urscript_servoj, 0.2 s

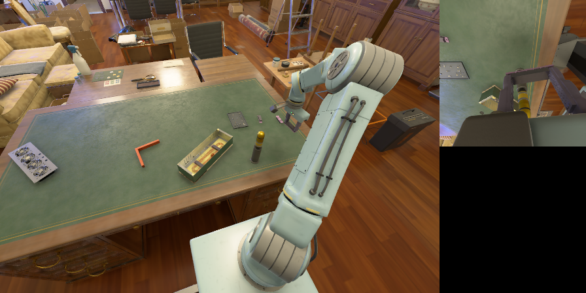R joints 51 39 23 93 -34 60 44, 506 -322 972, 0 0 -100, -99 -16 0, 51. Torso joints 534. Base. Camera 13 161 1518, 62 -20 -76, -30 -95 0
servoj([0.8837, 0.6856, 0.3964, 1.6192, -0.6015, 1.0412, 0.7620])
rq_move(73)
set_torso([0.534])
set_base([0.000, 0.000, 0.0000])

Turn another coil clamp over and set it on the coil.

servoj([0.8931, 0.6218, 0.4690, 1.6405, -0.6381, 1.1195, 0.5277])
rq_move(106)
set_base([0.000, 0.000, -0.0001])
